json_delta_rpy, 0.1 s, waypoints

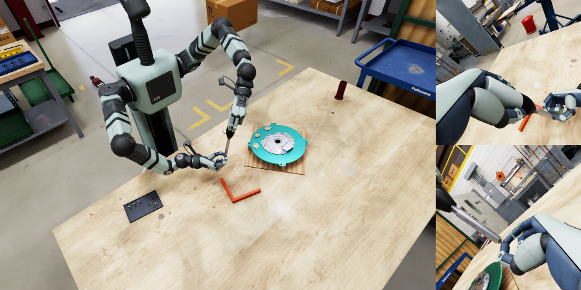R 580 2 143, 28 95 16, 96 -28 -1, 0, tips 15 33 91, 16 44 92, 6 38 53, -9 36 47. L 591 27 299, -10 -26 -96, -71 69 -11, 27, tips 12 -19 104, 19 -59 105, 5 -58 105, -8 -36 47. Base. Camera 1154 -475 983, -55 42 -72, 66 75 -7

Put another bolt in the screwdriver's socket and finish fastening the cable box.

{"right": {"position": {"x": 0.7, "y": -0.4, "z": -0.1}, "rotation": {"roll": -0.4, "pitch": 0.0, "yaw": -0.2}, "thumb": {"thumb_x": 1.8, "thumb_y": 9.4, "thumb_z": -4.6}, "index": {"index_x": 3.0, "index_y": -11.0, "index_z": -9.0}, "middle": {"middle_x": 0.0, "middle_y": 0.0, "middle_z": -0.1}, "ring": {"ring_x": 0.0, "ring_y": 0.2, "ring_z": 0.7}}, "left": {"position": {"x": -2.9, "y": -8.8, "z": 1.7}, "rotation": {"roll": 3.7, "pitch": -0.2, "yaw": 5.6}, "grip": 0.14, "thumb": {"thumb_x": 3.6, "thumb_y": -30.0, "thumb_z": -11.0}, "index": {"index_x": -1.2, "index_y": 15.9, "index_z": -5.0}, "middle": {"middle_x": -0.3, "middle_y": 12.4, "middle_z": -5.0}, "ring": {"ring_x": 0.0, "ring_y": 0.4, "ring_z": -0.1}}, "base": {"forward": 0.2, "left": -0.4, "turn_left": 0.0}}
